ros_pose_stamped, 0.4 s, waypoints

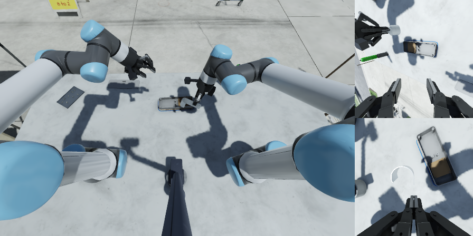R 353 -105 164, -16 27 -95, 91 -33 -24, 0. L 451 132 277, 16 -52 -84, -5 85 -53, 52. Camera -96 -1 845, 46 -1 -89, -2 -100 0
right_pose: {position: {x: 0.3528, y: -0.1048, z: 0.1638}, orientation: {x: -0.814, y: -0.559, z: -0.012, w: 0.157}}
right_gripper: {position: 0.0000}
left_pose: {position: {x: 0.4514, y: 0.1320, z: 0.2775}, orientation: {x: -0.047, y: 0.958, z: -0.274, w: 0.068}}
left_gripper: {position: 0.0522}

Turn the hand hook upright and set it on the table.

right_pose: {position: {x: 0.4055, y: -0.0828, z: 0.2226}, orientation: {x: -0.901, y: -0.327, z: 0.012, w: 0.284}}
right_gripper: {position: 0.0002}
left_pose: {position: {x: 0.4719, y: 0.0740, z: 0.2978}, orientation: {x: -0.119, y: 0.917, z: -0.378, w: 0.051}}
